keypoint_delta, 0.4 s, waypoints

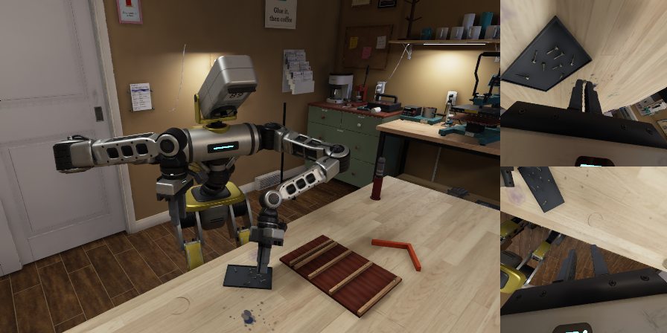R -189 425 723, 0 100 0, -27 0 -96, 27. L 38 617 751, -13 83 -55, 59 -38 -71, 6. Base. Camera 679, 0 36 93, 100 0 0

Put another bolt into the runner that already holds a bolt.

R500500500 L562494469546504508571506504 B500500500
